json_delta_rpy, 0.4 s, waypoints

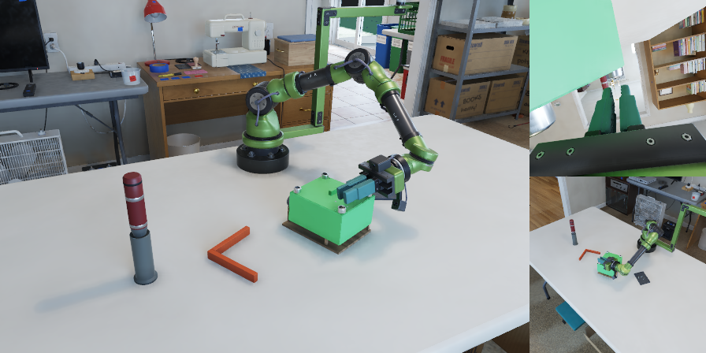R 499 -38 140, 5 -98 -20, 100 4 4, 12. Camera 1163 -548 581, -81 39 -44, 43 90 1

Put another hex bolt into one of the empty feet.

{"arm": {"position": {"x": -43.3, "y": 57.7, "z": 11.8}, "rotation": {"roll": 18.6, "pitch": 1.4, "yaw": 15.8}, "grip": 0.22}}
